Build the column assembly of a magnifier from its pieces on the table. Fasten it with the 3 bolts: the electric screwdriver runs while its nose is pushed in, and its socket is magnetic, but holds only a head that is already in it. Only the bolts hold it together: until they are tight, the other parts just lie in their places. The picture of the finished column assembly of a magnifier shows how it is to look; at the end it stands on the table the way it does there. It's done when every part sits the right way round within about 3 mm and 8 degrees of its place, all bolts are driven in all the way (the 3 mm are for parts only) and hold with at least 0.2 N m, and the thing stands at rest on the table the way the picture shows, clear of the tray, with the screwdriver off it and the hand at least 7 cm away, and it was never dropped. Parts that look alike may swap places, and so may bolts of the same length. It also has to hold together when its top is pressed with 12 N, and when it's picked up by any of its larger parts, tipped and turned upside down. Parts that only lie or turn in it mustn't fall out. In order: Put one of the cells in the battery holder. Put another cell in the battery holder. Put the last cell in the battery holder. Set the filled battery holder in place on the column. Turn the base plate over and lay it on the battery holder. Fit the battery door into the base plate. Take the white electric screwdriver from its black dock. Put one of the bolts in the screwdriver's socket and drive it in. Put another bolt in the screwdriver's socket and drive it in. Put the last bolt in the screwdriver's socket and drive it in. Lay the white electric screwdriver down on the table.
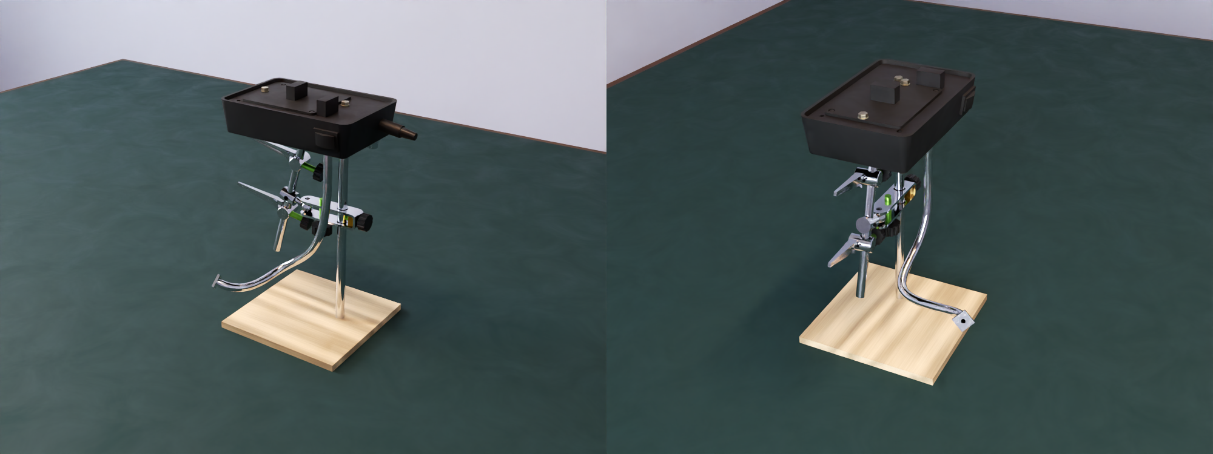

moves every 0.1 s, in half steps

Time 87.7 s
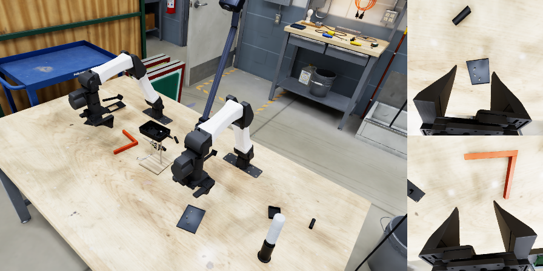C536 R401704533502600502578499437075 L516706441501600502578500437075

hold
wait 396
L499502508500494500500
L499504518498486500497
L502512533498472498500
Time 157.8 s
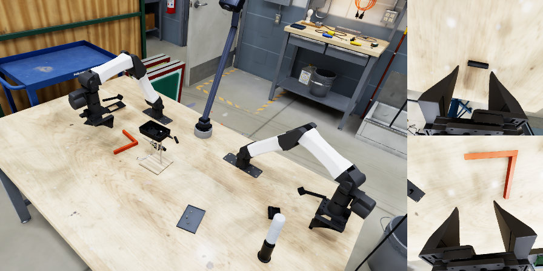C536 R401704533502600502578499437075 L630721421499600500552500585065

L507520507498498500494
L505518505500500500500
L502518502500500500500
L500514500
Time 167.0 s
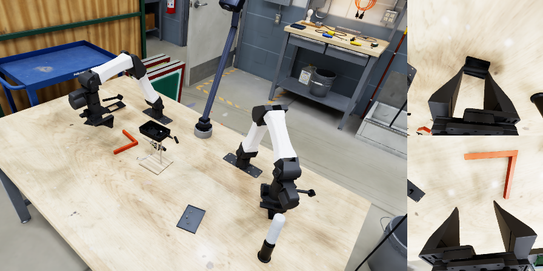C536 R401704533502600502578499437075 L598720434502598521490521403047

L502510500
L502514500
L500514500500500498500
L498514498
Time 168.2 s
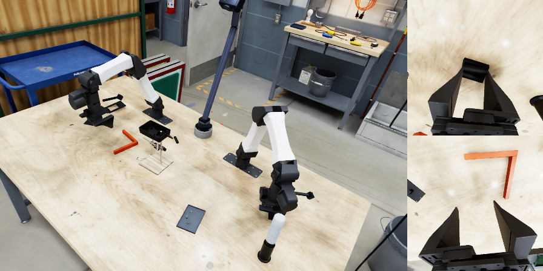C536 R401704533502600502578499437075 L598724432502599516490516402047

L502500498483500503500
L502502498484500501500
L502504500486500502500
L500506500487500502500
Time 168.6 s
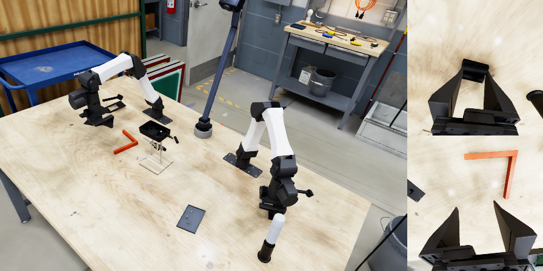C536 R401704533502600502578499437075 L598725432501600506490506401047

L500506500489500502500
L500508500
L500508500
L500508500
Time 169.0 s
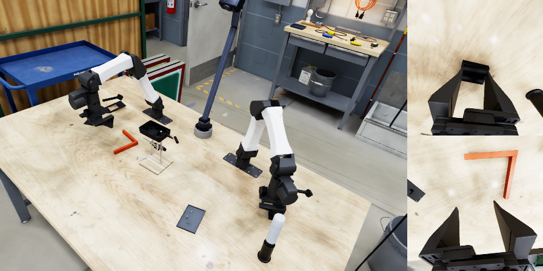C536 R401704533502600502578499437075 L598726432500600502490502401047

L500506500
L500504500
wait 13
L500500498
L501498496498500500500
L501496494
L503498496498500502514
L503498496498500502508
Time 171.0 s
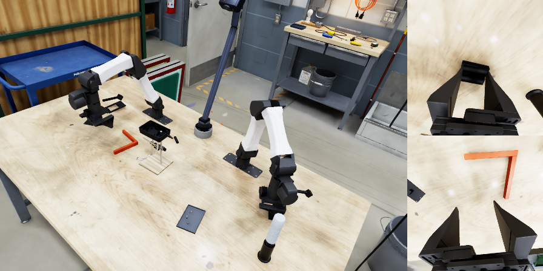C536 R401704533502600502578499437075 L598726432500600501490501401060

L501498496498500500500
hold
L503498496
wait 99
L499494496
L497490493
L495478491496500499500
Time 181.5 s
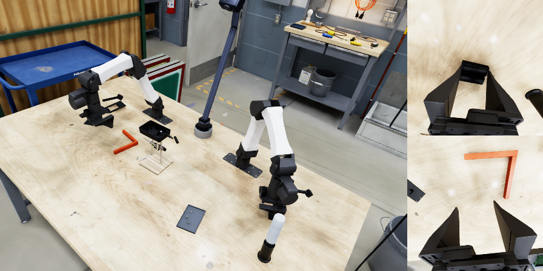C536 R401704533502600502578499437075 L598726432500600502490502401055

L492464490
L478452488494498497500
L458446483491496494500
L435444478489494494500
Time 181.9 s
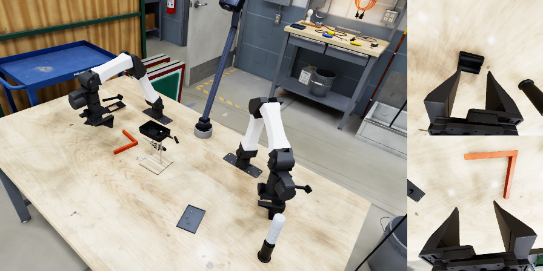C536 R401704533502600502578499437075 L593718430502600498491498400055

L416446481485492495500
L401450485482490497504
L395452494480490499500
L394454502479488502500
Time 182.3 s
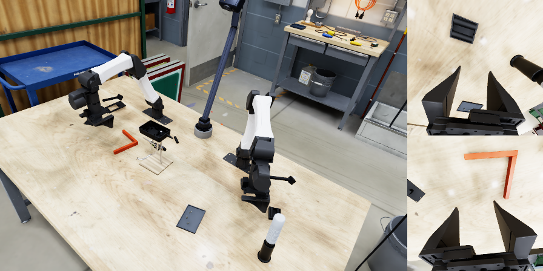C536 R401704533502600502578499437075 L575709426504599487497487401059

L395456508481488505500
L396456514480490509500
L397456520480490511500
L399456531481490513500
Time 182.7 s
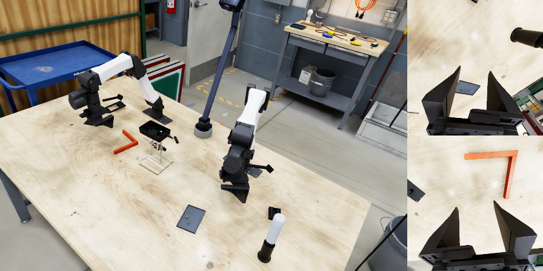C536 R401704533502600502578499437075 L554702429500597475505475403059

L398456537483490515500
L400454547485490518500
L403454556486490520500
L410454563488492522504
